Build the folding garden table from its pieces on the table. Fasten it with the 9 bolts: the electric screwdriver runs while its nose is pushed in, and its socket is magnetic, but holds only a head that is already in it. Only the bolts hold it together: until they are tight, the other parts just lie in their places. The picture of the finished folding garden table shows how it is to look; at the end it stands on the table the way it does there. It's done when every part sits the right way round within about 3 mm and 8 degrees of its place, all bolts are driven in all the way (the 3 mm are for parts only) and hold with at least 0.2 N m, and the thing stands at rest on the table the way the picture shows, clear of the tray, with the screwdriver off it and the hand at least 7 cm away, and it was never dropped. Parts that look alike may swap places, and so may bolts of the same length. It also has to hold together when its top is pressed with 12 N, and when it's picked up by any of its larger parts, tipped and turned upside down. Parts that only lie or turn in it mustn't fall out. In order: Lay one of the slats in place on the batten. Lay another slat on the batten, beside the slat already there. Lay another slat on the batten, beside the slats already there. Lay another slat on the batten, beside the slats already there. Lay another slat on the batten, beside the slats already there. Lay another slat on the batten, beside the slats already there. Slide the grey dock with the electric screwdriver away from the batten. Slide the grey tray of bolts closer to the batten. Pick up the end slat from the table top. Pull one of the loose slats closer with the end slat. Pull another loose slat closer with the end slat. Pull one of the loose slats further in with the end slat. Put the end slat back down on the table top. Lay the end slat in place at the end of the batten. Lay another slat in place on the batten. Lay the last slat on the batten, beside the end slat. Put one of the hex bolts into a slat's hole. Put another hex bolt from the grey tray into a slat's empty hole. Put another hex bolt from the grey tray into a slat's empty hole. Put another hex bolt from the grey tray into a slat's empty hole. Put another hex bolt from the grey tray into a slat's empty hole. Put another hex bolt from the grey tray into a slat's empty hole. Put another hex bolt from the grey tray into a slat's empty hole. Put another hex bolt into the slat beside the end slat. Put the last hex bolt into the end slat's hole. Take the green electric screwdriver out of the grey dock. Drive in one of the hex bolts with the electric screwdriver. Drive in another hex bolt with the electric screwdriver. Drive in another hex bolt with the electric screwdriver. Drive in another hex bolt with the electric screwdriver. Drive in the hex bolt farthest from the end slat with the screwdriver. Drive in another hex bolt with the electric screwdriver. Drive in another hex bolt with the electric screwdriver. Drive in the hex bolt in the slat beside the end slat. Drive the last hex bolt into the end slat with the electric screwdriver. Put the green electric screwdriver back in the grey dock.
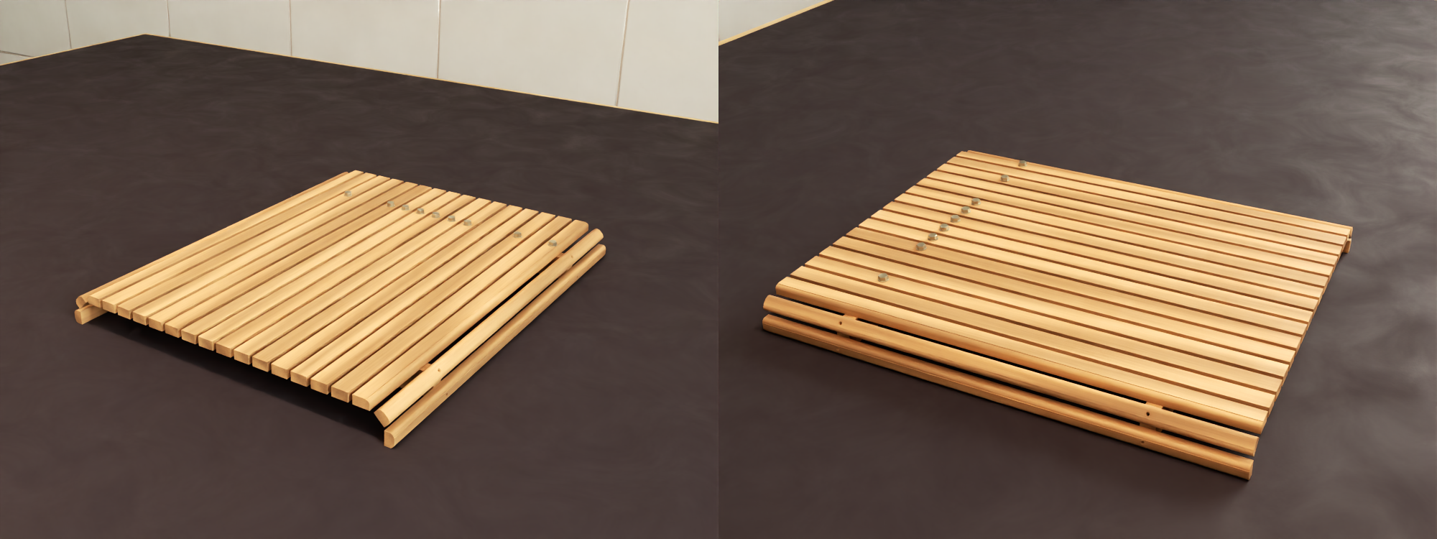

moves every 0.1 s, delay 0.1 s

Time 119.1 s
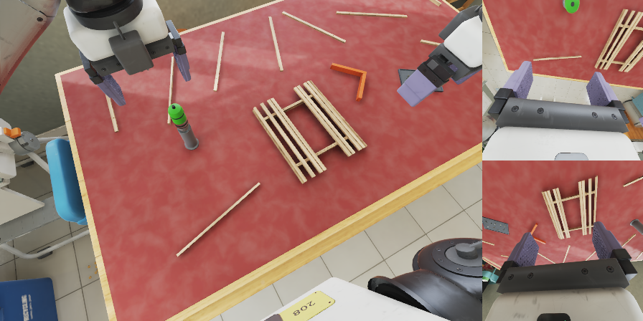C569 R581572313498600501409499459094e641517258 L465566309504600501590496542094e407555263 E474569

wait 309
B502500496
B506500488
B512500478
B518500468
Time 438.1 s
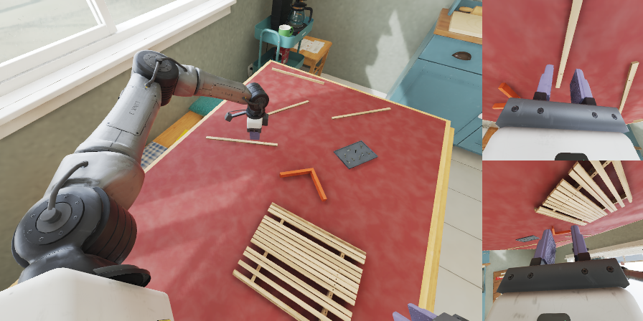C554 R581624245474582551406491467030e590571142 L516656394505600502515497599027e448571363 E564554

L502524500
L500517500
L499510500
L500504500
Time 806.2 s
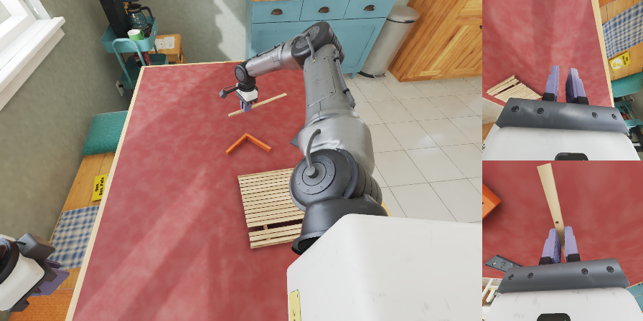C554 R509656435502600502454499589011e549566380 L420605263499600503416497554015e431573183 E415554

hold
hold
hold
hold
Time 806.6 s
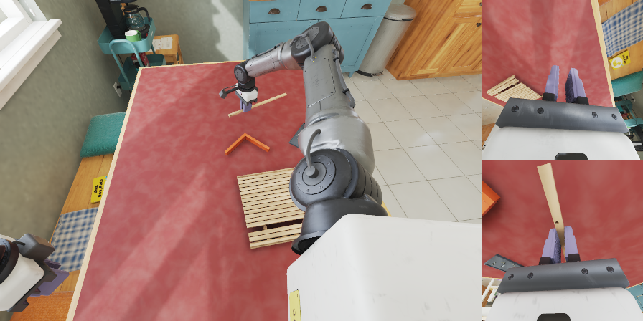C554 R509654432502600501453500588011e551564379 L422602260498600503415497553015e436571180 E415554

hold
hold
hold
hold
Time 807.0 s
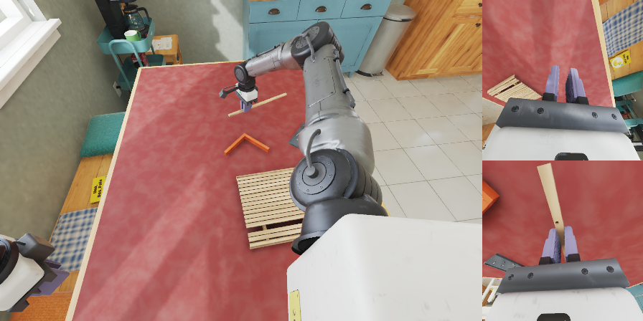C554 R509654433502600501453500588011e551564379 L422602260498600503415497553015e436571180 E415554

hold
hold
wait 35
R499499499 L501500500500501500514
R496497494499499500500 L502500500502503500500
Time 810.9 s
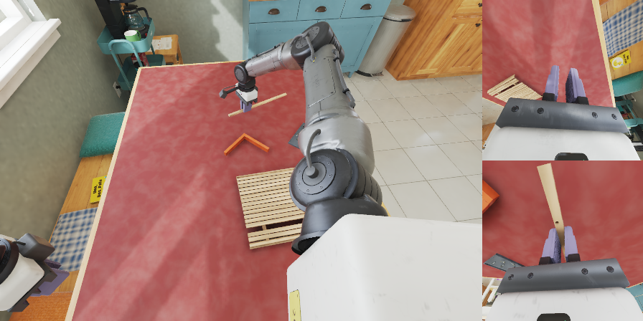C554 R509653432502600501453500588011e551563379 L423602260498600503415497553015e436571180 E415554

R492493488497498500500 L505501499504506500500
R486488479494497501500 L509502498506510500500
R482484471493496501500 L514503498508514500500
R476480464491495501500 L516504499511517501500
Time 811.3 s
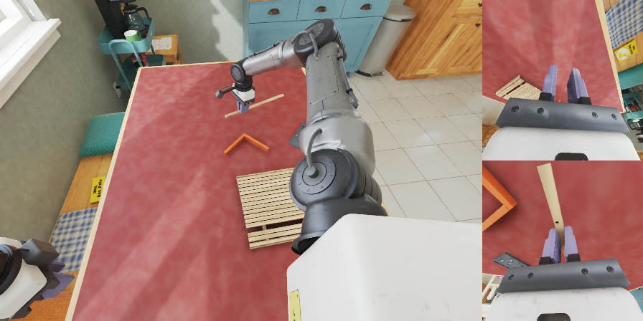C554 R504649424501600495449505586011e553561378 L426603259499599511423492564029e435574175 E415554

R472478459489494501500 L517505499512519502500
R469477456488493502500 L517504498511519502500
R470478455488493503500 L517504498511518503500
R471480456489494503500 L517504498512518504500
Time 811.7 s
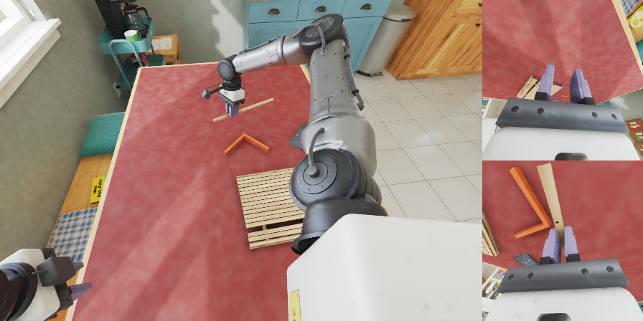C554 R492640407499598480441516579011e554559378 L433604259501596528444477579029e436580168 E415554

R473483456489494503500 L517505497512519505500
R473484454488493503500 L517505496512519505500
R473483452488493503500 L517505496513519506500
R472482450488494504500 L517505496513518507500
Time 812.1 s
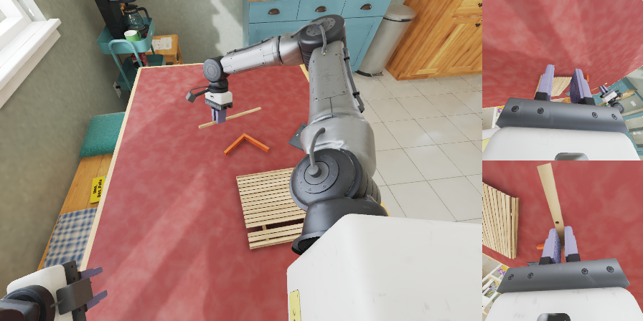C554 R481632388498593464433525570011e553560378 L441606257503589545469458586029e437587159 E415554

R473482450488494504500 L516506495513518508500
R475483451489494504500 L516506494513518509500
R476483452489494504500 L515506493513517510500e508514476
R477482452489494505500 L514506491513516510500
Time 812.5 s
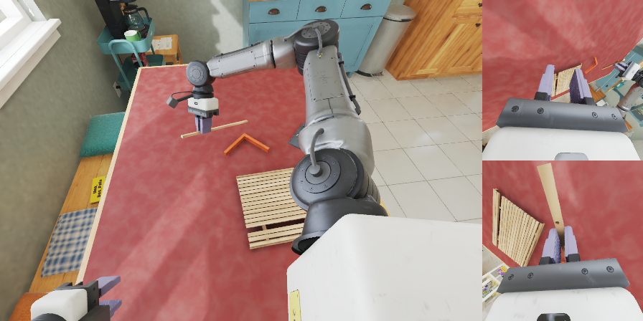C554 R471626370497588452427531561011e550562379 L447608255505581558495442582029e440593153 E415554

R478481451489495505500 L511507490513516511500
R477481449488495505500 L508508489513515512500
R477481450488495505500 L505508489512514512500
R478482452489495505500 L502508488513514513500
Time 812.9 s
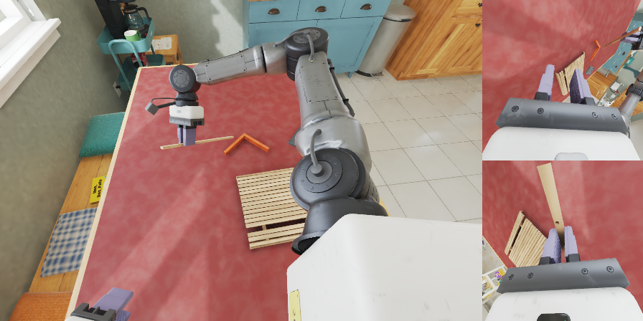C554 R462618349495578438420534549011e545566379 L451611251507570571522430568029e445600142 E415554

R479484453490495506500 L498508488513514514500
R480484452489495506500 L495508487513513514500
R480483450489496506500 L491507487514513515500
R480483448489496507500e474513498 L489507488514512516500
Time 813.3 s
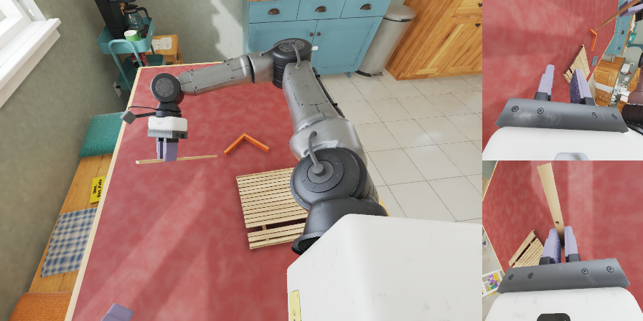C554 R453611329495567426414534538011e536572379 L450614245509557581549426547029e451606131 E415554

R480484448488496507500 L487506489514511516500
R481485450489496507500 L486505490513510516500
R483486451489497506500 L485505491513509517500
R483486450489497507500 L485504491514508518500
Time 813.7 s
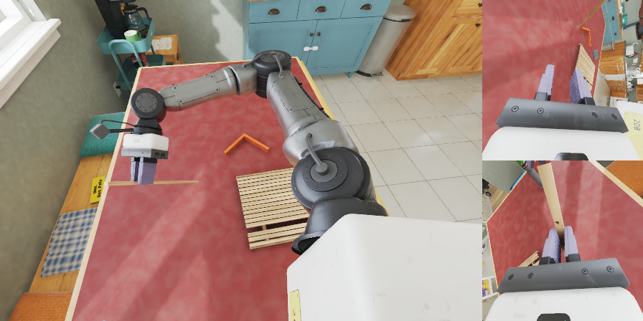C554 R445605307493554416409531527011e524578378 L445617241511542590571433523029e459609122 E415554

R483487448488497508500 L485504491514507518500
R483488445488497508500e465518487 L485503492513507518500
R484489446488498508500 L484502492513506519500
R485489448489498508500 L485502493513505518500
